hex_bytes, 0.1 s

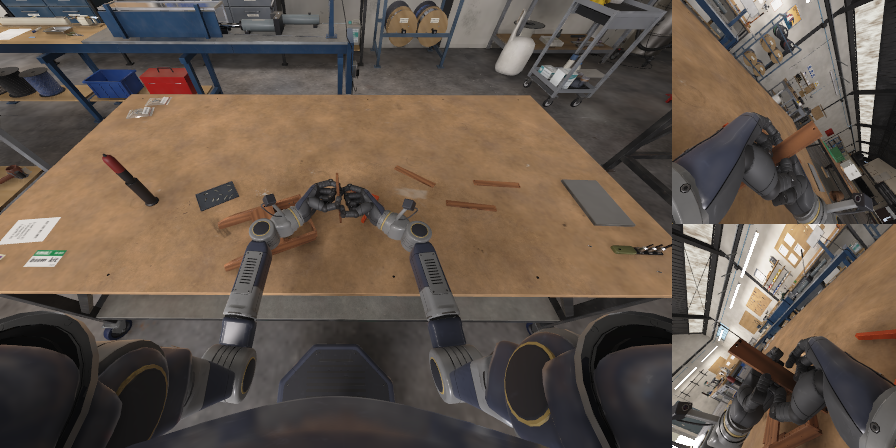R 3 490 424, -100 0 -1, -1 -1 100, 20, tips 17 22 106, 17 72 108, 6 44 68, -10 40 61, -22 40 54. L 21 465 425, 100 -8 0, 0 -1 -100, 9, tips 18 -31 106, 17 -66 107, 6 -45 63, -11 -43 56, -22 -42 51. Base. Head 0 55. Camera 669, 0 82 57, 100 0 0

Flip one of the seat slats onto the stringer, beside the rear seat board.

800800800800800800C5E8008008008008008008008008008007F980C800800800800800800800800800FFF800800800800800800800800800800800800800800800800800800800800
